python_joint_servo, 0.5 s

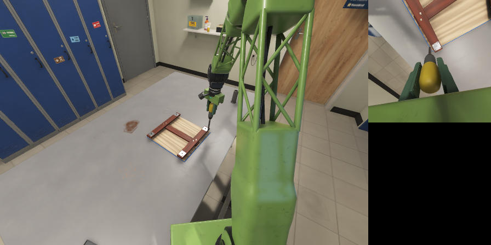R joints 4 27 118 3 36 -128, 707 -34 198, -2 3 -100, 85 53 -1, 34. Torso joints 580. Base. Head -5 42. Camera 23 187 748, 74 -7 -67, -9 -100 0
arm.servo_j([0.064, 0.473, 2.067, 0.044, 0.623, -2.229])
arm.gripper.move(0.034)
torso.move(0.580)
base.move(0.000, 0.000, 0.000)
head.move(-0.089, 0.733)

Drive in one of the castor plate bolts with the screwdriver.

arm.servo_j([0.056, 0.476, 2.058, 0.043, 0.630, -2.222])
arm.gripper.move(0.022)
head.move(-0.086, 0.734)
